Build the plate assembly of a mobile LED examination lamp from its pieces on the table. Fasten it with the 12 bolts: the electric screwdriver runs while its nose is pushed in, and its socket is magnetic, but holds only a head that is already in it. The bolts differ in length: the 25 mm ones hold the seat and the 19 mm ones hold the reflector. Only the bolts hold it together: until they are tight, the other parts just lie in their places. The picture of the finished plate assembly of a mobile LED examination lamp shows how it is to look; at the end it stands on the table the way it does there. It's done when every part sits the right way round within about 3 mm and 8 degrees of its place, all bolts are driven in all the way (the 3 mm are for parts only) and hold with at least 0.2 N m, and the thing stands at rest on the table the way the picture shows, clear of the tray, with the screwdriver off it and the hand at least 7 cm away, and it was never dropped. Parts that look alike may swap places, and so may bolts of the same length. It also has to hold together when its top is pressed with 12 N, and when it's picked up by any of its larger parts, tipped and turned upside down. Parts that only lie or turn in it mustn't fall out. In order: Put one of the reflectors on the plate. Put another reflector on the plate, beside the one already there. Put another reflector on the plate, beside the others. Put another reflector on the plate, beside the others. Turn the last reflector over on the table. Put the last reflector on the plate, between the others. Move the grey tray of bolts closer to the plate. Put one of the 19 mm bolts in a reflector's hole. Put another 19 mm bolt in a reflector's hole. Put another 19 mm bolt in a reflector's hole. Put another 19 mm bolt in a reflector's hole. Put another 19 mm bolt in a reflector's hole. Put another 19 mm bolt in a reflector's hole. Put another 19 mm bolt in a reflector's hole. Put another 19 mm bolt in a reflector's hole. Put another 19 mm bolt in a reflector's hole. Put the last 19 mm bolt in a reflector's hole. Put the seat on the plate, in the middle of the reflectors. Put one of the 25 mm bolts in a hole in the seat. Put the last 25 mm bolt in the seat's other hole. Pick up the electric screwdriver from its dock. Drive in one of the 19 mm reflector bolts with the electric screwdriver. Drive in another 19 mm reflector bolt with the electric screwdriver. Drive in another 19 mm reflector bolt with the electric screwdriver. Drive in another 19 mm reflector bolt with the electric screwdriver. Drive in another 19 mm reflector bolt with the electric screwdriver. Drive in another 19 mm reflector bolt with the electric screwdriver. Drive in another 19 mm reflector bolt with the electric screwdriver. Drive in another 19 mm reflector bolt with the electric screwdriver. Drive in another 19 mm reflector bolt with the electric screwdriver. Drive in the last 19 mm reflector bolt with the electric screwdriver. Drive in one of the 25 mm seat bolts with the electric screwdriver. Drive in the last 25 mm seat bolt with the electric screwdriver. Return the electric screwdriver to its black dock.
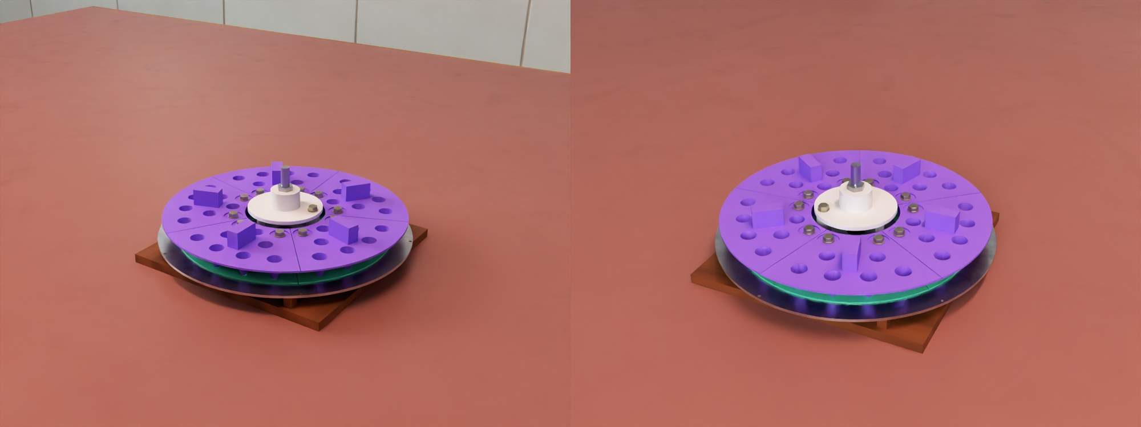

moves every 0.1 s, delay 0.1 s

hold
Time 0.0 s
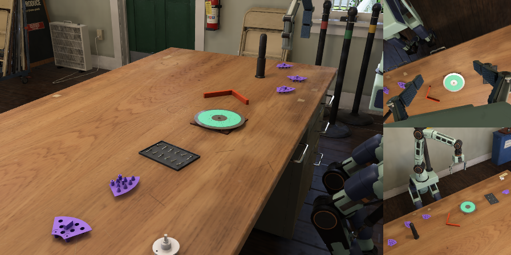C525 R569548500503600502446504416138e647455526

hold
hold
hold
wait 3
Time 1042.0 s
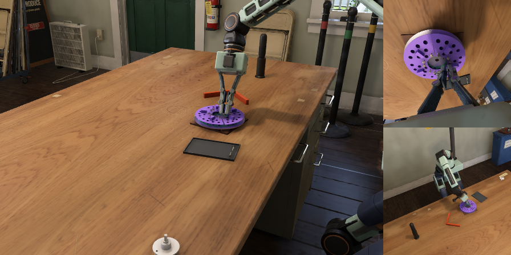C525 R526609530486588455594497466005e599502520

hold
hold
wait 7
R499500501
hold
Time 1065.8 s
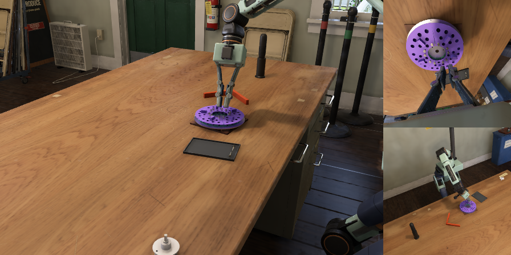C525 R523600525487589457594498467010e598496516

R473495461504495500500
R471497458504495500500
R470498456504495500500
R471498457504495500500
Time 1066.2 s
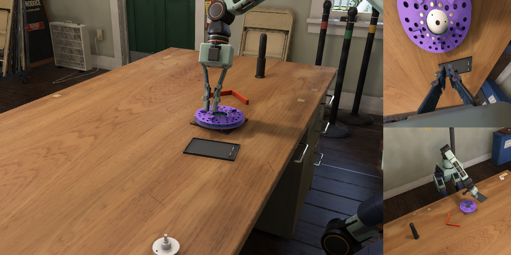C525 R510598507490592461597500475010e590492507

R472499456504495500512
R473499456505495500500
R475498455505495500500
R477498454504495501500
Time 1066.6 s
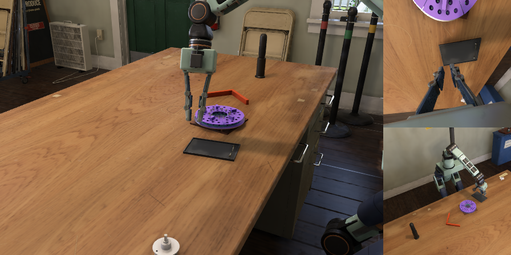C525 R498598487493594467598501483022e579491497

R479498452504495501505
R481497449505495500500
R482497448505494500504
R484498448505494500500
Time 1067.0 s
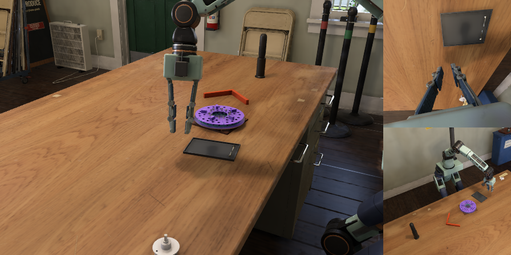C525 R490596465495596473600502491032e571490485

R486499449505495500508
R487499447504495501500
R488499447504494501500
R491498447505494500500
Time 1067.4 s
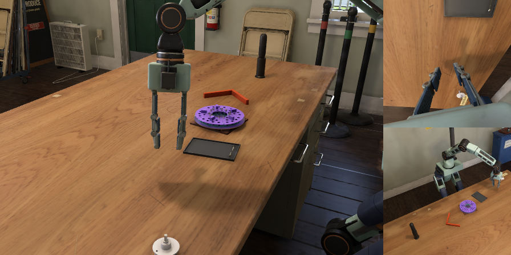C525 R483596440497598481600503501040e564491470

R494498447505494500500
R497497447505494500500
R499497447505495501500
R500498447505495501500
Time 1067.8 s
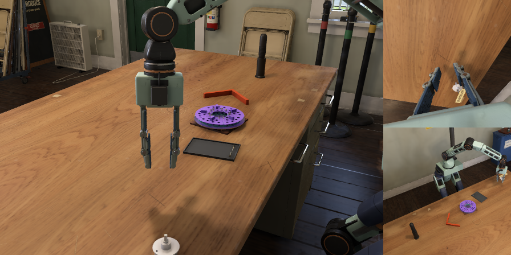C525 R482595416499599489600503509040e560492455

R502499447504494500500
R505499448504494500500
R508499449505495500500
R509501453505495500500
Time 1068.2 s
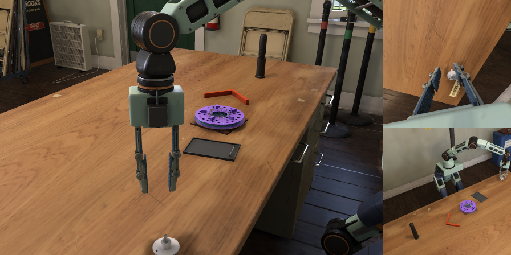C525 R484594394500600496598501518040e558496439

R508505459503495500500
R506508469502496501500
R504510479502498501500
R502509489501499500500
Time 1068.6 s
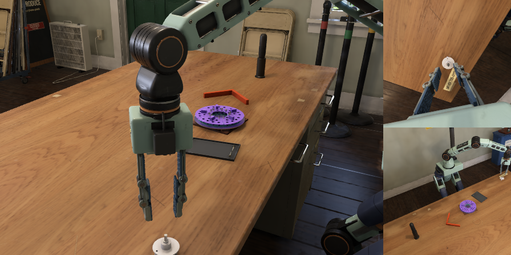C525 R487598381499600500597501523040e557500428

R500508496
hold
hold
R500500500
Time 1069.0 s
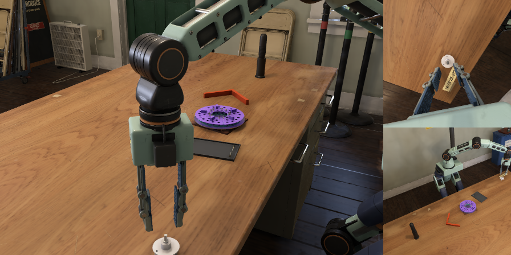C525 R487599381499600500597501523040e556501427

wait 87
R501503501
R502507502500500500492
R501512503
R501516503500501500500
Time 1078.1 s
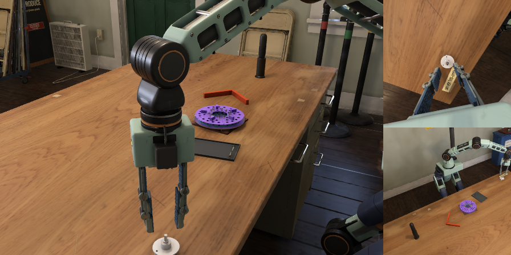C525 R487601382499600500597501523037e556502428

R501519502501501500500
R500519501
R500516500
R500512500
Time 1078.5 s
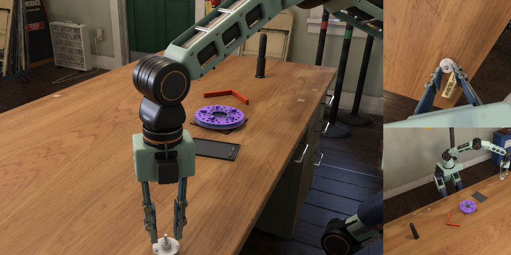C525 R487609382499600501598500522032e555505427

R500508499
R500504500
hold
R500500500
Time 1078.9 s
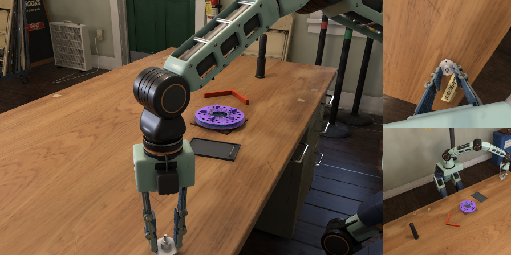C525 R487612382499600501598501522032e554506427

hold
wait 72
R500500500500500500479
hold
hold
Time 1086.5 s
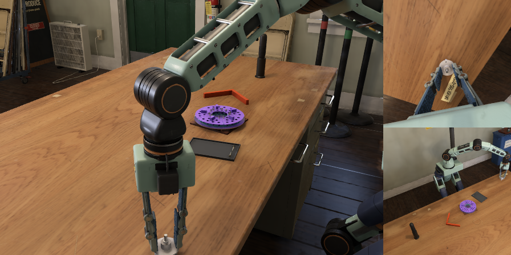C525 R487612382499600501598501522019e554506427

hold
hold
hold
hold
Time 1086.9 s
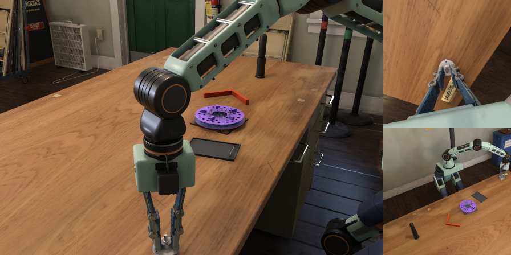C525 R487612382499600501598501522018e554506427

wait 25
R500499500
R500496500
R500491500
R500484500
R500479501
